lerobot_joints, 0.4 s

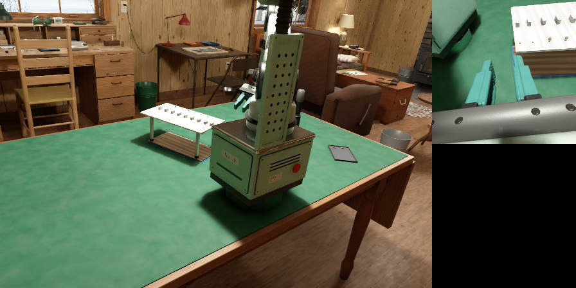R joints 44 59 2 92 24 92 8, 315 -194 941, -31 86 -40, 92 37 10, 28. Camera -661 738 1392, 69 -58 -42, -61 -79 8
{"j1.pos": 44.4, "j2.pos": 59.1, "j3.pos": 2.0, "j4.pos": 91.7, "j5.pos": 24.1, "j6.pos": 91.8, "j7.pos": 7.8, "grip.pos": 30}

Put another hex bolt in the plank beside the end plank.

{"j1.pos": 50.9, "j2.pos": 53.4, "j3.pos": -1.7, "j4.pos": 96.0, "j5.pos": 14.9, "j6.pos": 79.5, "j7.pos": -6.8, "grip.pos": 30}
